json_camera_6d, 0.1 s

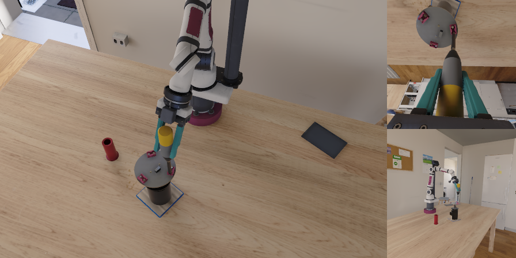R -74 55 903, -22 86 45, 89 37 -26, 37. Camera 1118, -1 -58 -82
{"arm": {"position": [-0.074, 0.055, 0.903], "rotation": [0.391, -0.347, 0.853, 0.893, 0.367, -0.260], "gripper": 0.037}}

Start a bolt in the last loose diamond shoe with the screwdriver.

{"arm": {"position": [-0.073, 0.055, 0.906], "rotation": [0.390, -0.347, 0.853, 0.893, 0.366, -0.260], "gripper": 0.027}}
